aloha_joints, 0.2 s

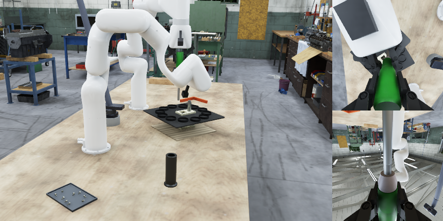R joints 15 8 -13 124 72 111 44, 380 -70 321, -50 87 0, -87 -50 0, 29. L joints 103 15 -62 82 13 91 -38, 379 -69 382, 0 0 -100, -98 -17 0, 34. Camera 630 -1581 596, -19 94 -29, 98 21 2
[1.806, 0.260, -1.090, 1.424, 0.230, 1.595, -0.661, 0.39, 0.268, 0.145, -0.229, 2.173, 1.253, 1.941, 0.761, 0.32]

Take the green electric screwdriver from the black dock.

[1.806, 0.260, -1.090, 1.424, 0.231, 1.596, -0.661, 0.00, 0.268, 0.145, -0.229, 2.173, 1.253, 1.942, 0.761, 0.56]
